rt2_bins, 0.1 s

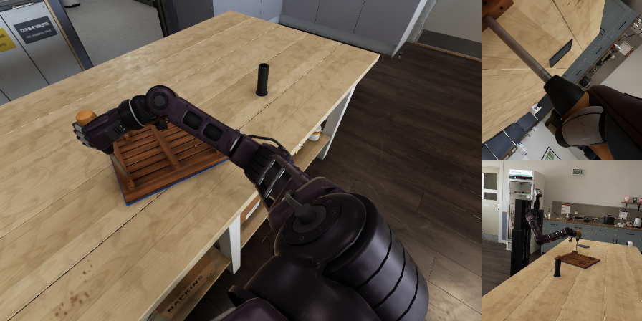R 614 -132 946, 93 34 -13, -36 91 -21, 0, tips 31 51 88, 17 30 68, 4 25 65, -7 21 62, -18 23 63. Base. Head -51 50. Camera 101 -62 1300, 41 -50 -77, -77 -63 0

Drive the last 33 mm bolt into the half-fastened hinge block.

0 129 129 131 122 130 127 255 128 128 128 128 128 128 128 128 128 128 128 128 128 128 128 128 128 128 128 128
